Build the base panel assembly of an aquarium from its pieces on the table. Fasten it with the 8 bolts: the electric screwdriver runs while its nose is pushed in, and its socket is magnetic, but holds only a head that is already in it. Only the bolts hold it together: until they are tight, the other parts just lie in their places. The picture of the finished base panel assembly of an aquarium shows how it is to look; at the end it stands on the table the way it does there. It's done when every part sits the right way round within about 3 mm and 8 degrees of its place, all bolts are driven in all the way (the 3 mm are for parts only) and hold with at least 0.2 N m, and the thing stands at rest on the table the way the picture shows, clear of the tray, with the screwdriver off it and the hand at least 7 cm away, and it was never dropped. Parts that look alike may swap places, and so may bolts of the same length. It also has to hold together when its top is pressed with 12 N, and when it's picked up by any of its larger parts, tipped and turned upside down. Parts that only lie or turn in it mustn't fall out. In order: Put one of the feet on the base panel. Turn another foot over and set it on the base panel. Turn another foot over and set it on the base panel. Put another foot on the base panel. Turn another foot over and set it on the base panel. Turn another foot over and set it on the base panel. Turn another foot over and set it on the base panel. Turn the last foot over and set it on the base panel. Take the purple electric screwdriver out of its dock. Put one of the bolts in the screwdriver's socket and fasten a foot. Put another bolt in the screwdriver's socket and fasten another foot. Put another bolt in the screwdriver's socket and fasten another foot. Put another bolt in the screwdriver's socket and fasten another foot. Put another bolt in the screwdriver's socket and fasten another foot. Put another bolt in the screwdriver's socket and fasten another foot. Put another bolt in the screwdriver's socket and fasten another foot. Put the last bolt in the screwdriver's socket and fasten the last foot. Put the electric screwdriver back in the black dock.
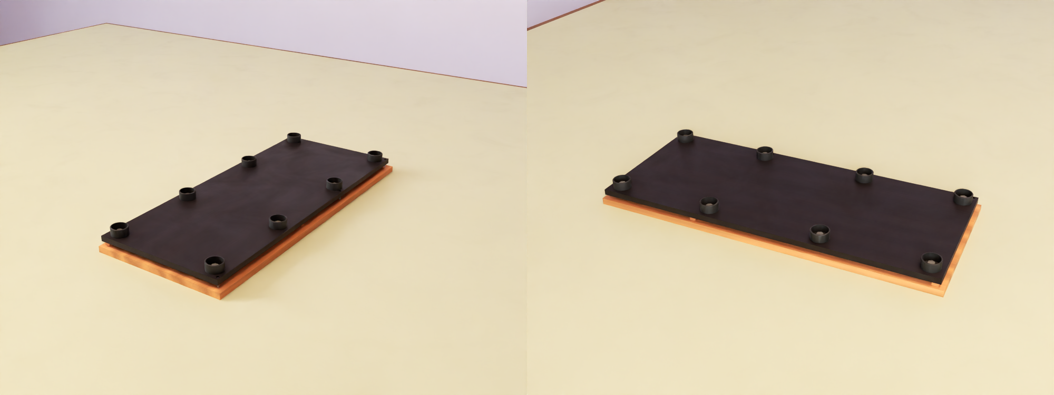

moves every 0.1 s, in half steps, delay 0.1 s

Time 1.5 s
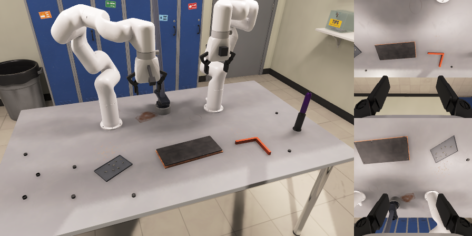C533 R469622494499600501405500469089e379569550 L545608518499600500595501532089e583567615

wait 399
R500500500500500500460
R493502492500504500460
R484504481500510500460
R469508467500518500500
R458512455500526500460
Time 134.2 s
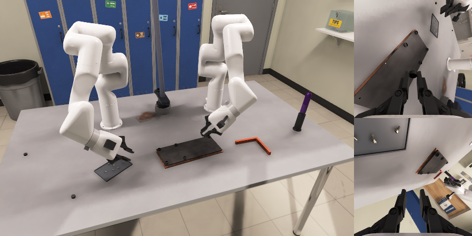C533 R446679451573566516535444575028e415570523 L535677492428567483432436535016e562567581

R408526438484502537500 L529520502516502463500
R408526438484502537500 L527518503516504463500
R406526439483504535500 L526518505517504465500
R406526439483504535500 L528520504517504465500
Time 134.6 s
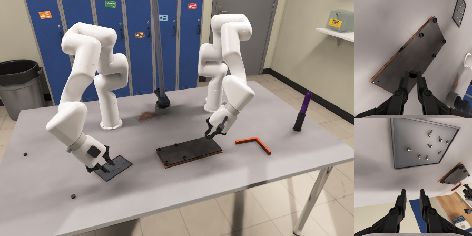C533 R426684439554584507548463580028e416571520 L542680492447585492418451530016e561567582

R407524441485504534500 L528520504517504465500
R409524440483504535500e521520472 L530520503517504465500
R410526441483504535500 L529516502516504463500
R423530448485502530500 L530518503516504463500
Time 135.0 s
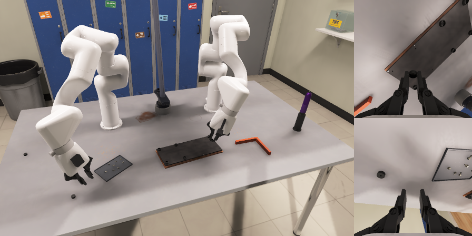C533 R407689426532595495557485581028e418574515 L548684493469595503409470527016e560567580

R437536460488502523500 L530516503517504465500
R460536475493502516500 L531520505517502465500
R484530488496500509500 L525522504514502469500e472514472
R494520494 L521528504512504472500
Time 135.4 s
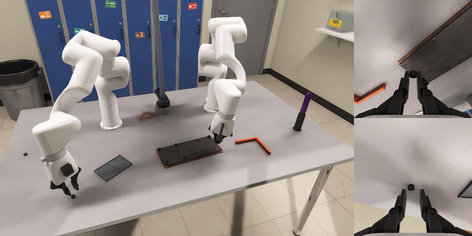C533 R396695419518598489559498581028e421579508 L554688493494599514404490527016e557569575

L517532502509502481500
L510532501506502487500
R501500502 L504526502
L500516500
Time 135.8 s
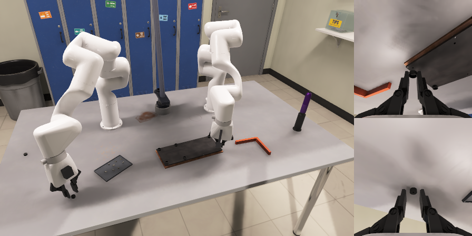C533 R395697419517598488559499581028e422581506 L557694494507598520404501529016e551573569

hold
hold
hold
hold
hold
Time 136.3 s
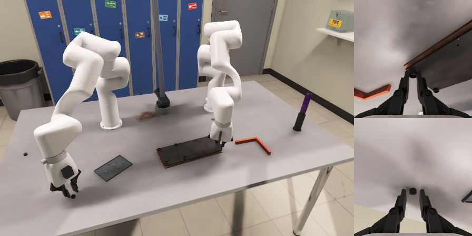C533 R395697419517598488559499581028e422580506 L557695494507598520404501529016e551573568

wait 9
R500504500 L500502500
R500510500 L500506500
R500514500 L501508502
R500514500 L501508502500498500514
R500512500 L500506500500498500508
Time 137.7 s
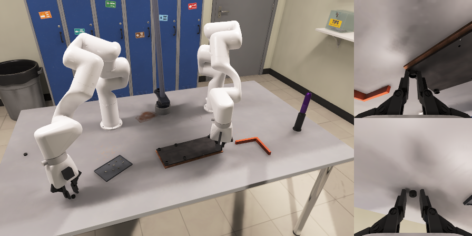C533 R395699419517598488559500581028e422581506 L557697494507598520404501529016e551574567

L500504500
R500502500
L500500500
hold
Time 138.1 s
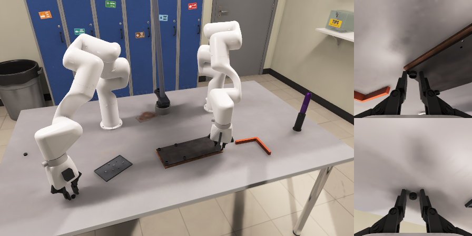C533 R395700419517598488559499581028e422582505 L557697494506598520404501528024e551574567

R500502500500500500482
hold
hold
hold
hold
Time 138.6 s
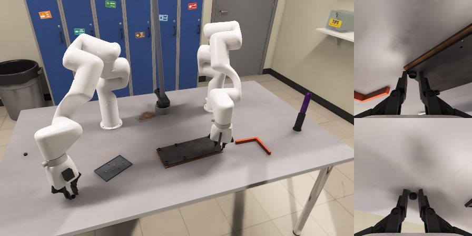C533 R395700419517598488559499581017e422582505 L557697494506598520404501528024e551574567

hold
hold
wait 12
R501498502 L500494500
R501490502 L500488500
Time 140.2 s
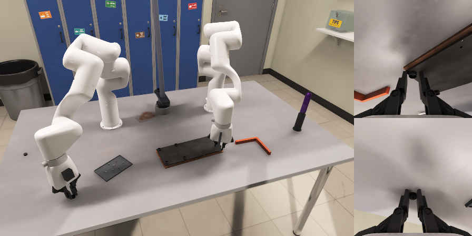C533 R395700419517598488559499581016e422582505 L557697494506598520404501528024e551574567

R512476509502500496500 L497478499498500504500
R527466514504500491500 L493472500496500509500
R550466531509498483500 L487470498493500516500
R568468546513498474500 L480474498491498524500
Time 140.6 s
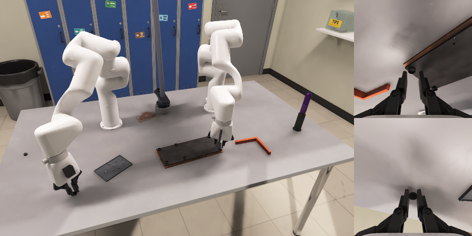C533 R398696421520597489559497581016e421579508 L556693494504598518404498528024e552572570

R585468555514496469500e488476535 L476476498486496531500
R592472558518496467500 L476478498485496534500
R598472561518496464500 L472482500483496535500
R595472560518498464500 L471482498483496535500
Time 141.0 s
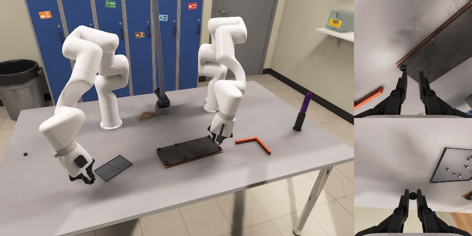C533 R414690431539592499554478581016e419574515 L552688494484598510405482527024e557569575

R595472560516496463500 L475480496483496535500
R596474562516496463500 L475480496484498537500
R594472561516496463500 L474480499484498537500
R598474561518496464500 L476480498484496537500
